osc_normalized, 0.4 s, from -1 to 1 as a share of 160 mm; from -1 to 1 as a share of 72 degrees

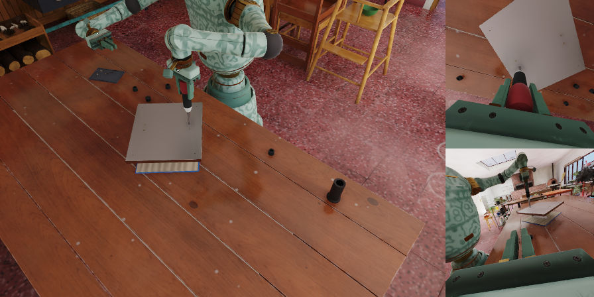R 540 -162 177, -26 97 -4, 97 26 0, 9. L 478 402 246, 1 0 -100, 25 -97 0, 37. Base. Camera 897 1237 972, -38 -55 -74, -82 57 -1

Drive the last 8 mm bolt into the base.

[-0.014, 0.086, -0.015, -0.076, -0.028, 0.007, 0.68, 0.000, -0.003, 0.077, 0.000, 0.000, 0.000, 1.00, 0.000, 0.000, 0.000]
